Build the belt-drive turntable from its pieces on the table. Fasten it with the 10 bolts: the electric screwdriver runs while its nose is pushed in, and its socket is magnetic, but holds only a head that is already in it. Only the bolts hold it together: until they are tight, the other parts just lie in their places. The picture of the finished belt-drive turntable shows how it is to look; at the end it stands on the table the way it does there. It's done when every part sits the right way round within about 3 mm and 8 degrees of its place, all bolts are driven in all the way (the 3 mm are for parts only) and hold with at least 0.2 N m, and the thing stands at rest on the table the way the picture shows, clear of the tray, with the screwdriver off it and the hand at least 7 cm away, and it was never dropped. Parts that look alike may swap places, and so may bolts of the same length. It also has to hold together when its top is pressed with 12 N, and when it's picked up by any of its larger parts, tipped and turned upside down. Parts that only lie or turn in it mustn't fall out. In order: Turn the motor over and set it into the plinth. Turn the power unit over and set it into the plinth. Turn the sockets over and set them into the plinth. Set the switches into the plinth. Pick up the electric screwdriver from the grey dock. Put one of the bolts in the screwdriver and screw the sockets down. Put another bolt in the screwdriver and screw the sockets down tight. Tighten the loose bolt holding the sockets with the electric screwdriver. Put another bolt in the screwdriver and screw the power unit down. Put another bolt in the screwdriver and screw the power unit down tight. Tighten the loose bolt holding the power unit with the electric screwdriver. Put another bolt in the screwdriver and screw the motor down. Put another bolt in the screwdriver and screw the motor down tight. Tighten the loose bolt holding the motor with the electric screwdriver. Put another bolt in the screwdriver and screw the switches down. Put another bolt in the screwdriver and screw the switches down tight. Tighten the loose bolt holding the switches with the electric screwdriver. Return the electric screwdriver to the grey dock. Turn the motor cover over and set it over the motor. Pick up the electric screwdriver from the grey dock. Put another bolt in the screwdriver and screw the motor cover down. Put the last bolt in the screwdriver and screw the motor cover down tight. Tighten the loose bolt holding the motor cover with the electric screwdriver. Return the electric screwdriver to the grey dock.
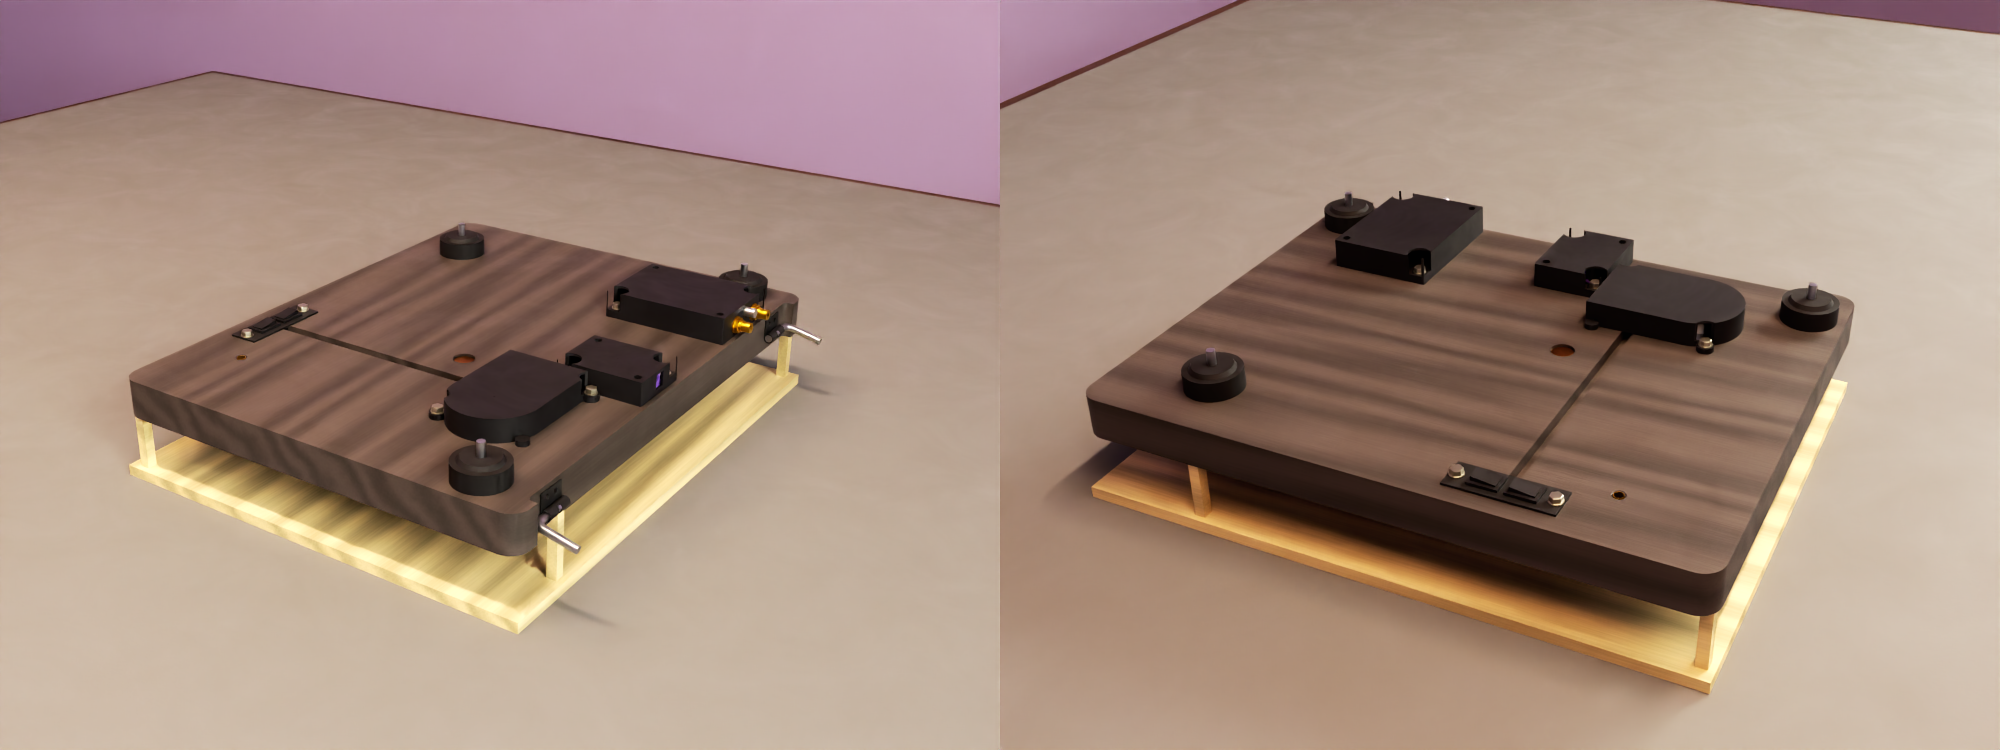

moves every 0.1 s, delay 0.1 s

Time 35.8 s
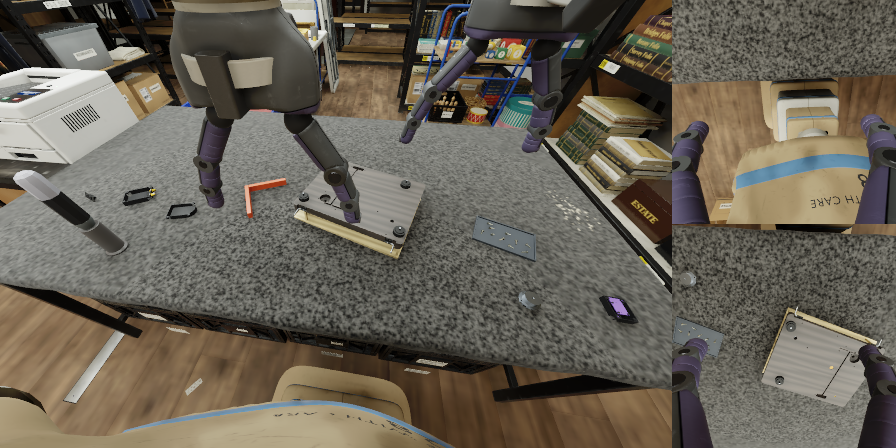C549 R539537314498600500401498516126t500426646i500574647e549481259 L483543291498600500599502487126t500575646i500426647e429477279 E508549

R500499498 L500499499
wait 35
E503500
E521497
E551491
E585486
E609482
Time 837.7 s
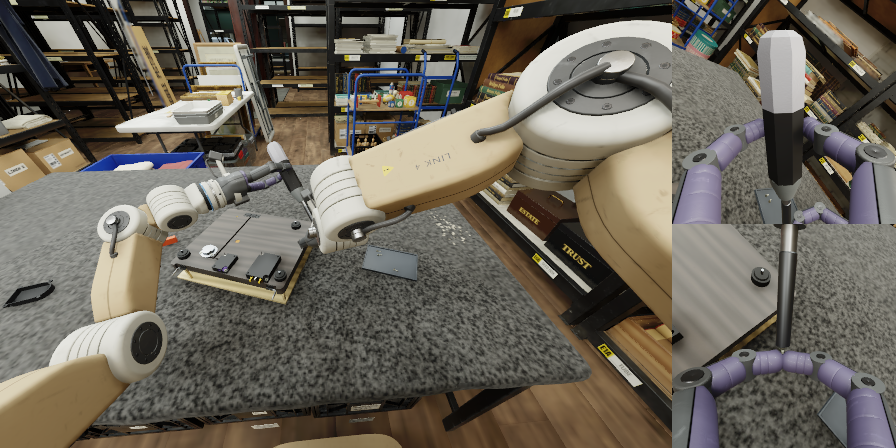C539 R487594353486567573586472542000t500492630i500505630e544514296 L468563374577500564542425449025t500521645i500479646e420586283 E496539

R501498499498497502500
R501499499497496503500
R501499499497496504500
R502498499497495504500
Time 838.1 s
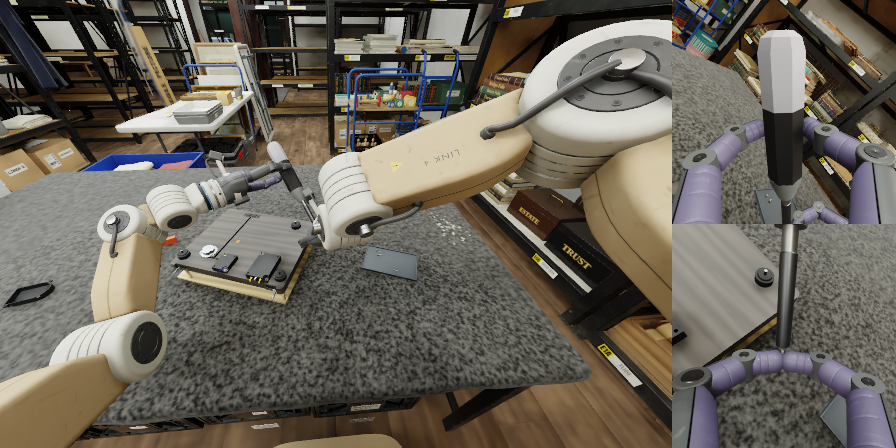C539 R487594353481568571585476546000t500492630i500505630e547514297 L468563374577500564542425449025t500521645i500479646e420586283 E496539

R502498499496495504500
R501498500496495504500
R501498499497494505500
R501498499497494505500
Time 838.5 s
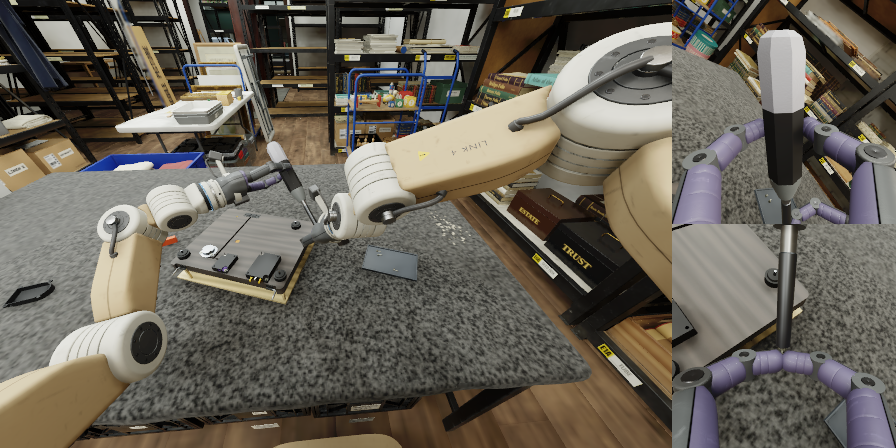C539 R486593353471570565583484554000t500492630i500505630e554514299 L468563374577500564542425449025t500521645i500479646e420586283 E496539

R501499499496495504500
R501499499496495504500
R501498500497495504500
R502498500497495504500
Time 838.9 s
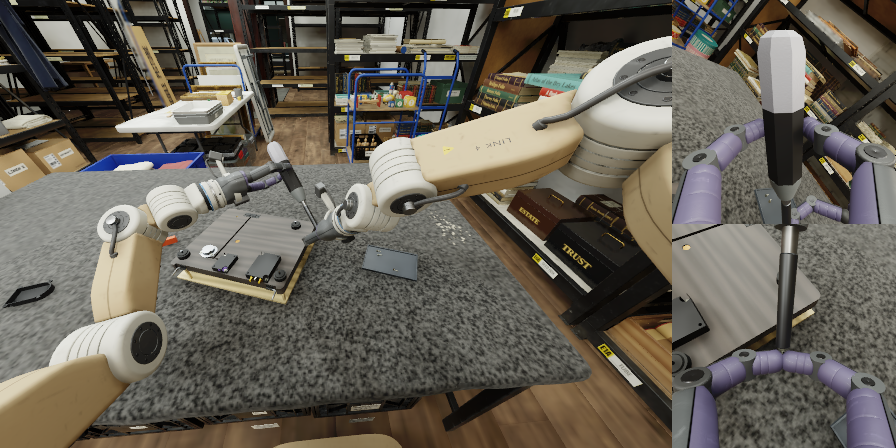C539 R486593353462571559579492561000t500492630i500505630e562515300 L468563374577500564542425449025t500521645i500479646e419586283 E496539

R501498499496495504500
R501498499496495504500
R501499499497495504500
R501499499497495504500
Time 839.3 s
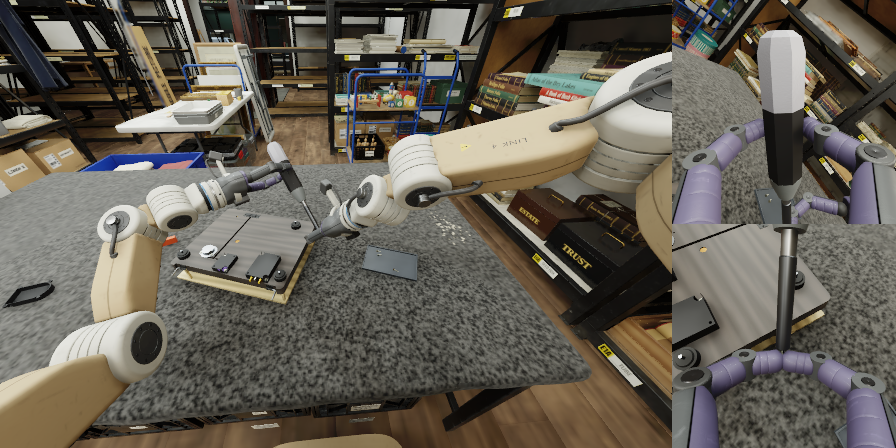C539 R486593353454572552574500567000t500492630i500505630e568517301 L468563374577500564542425449025t500521645i500479646e419586283 E496539

R501499499496495504500
R501498499496495504500
R501498499497495504500
R501499499497495505500
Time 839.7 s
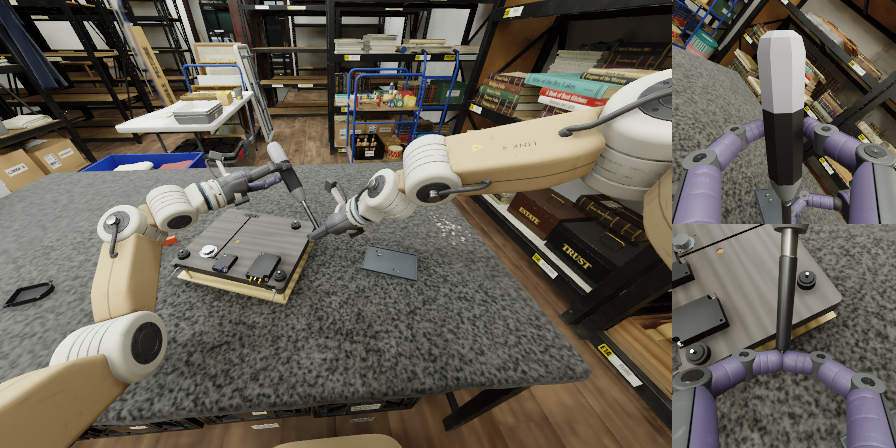C539 R486593353446571544569508572000t500492630i500505630e573519301 L468563374577500564542425449025t500521645i500479646e419586283 E496539

R501499499497496504500
R502499499498496503500
R501498499499497502500
Ri500495497
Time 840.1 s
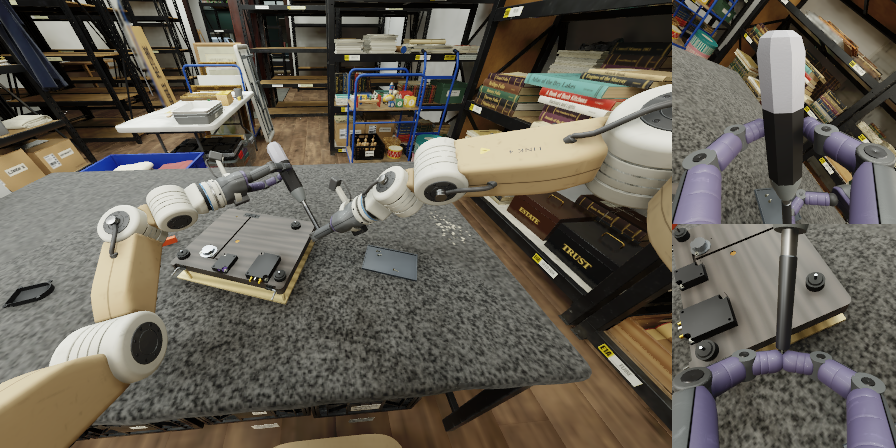C539 R486593353439570538564514576000t500492630i500505631e577522302 L468563374577500564542425449025t500521645i500479646e419586283 E496539

Rt500504498i500494497
Ri500493496
Rt500505497
Ri500492495
Rt500506496i500491494
R500499499499499501500i500490494
R500498499498498502500t500507496i500489493
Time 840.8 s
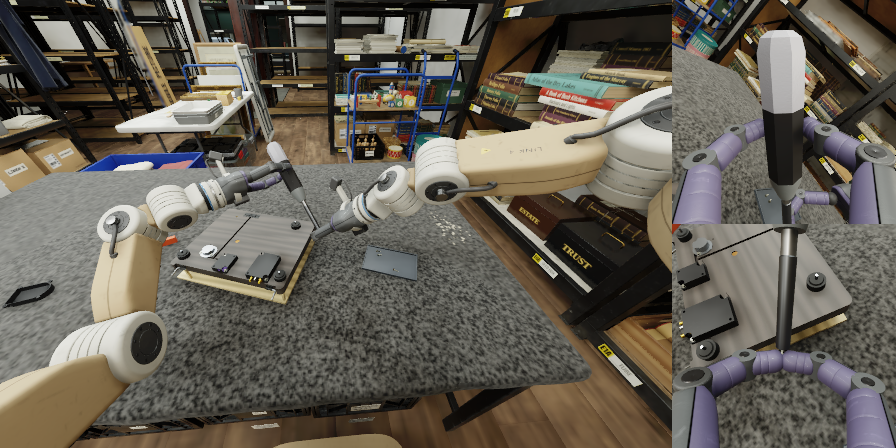C539 R486593353439570537563515576000t500492630i500505631e577522302 L468563374577500564542425449025t500521645i500479646e419586283 E496539

R500498499497496503500t500506497i500491495
R501499499497495504500t500503498i500495497
R501499499497495504500
R501498499497495504500
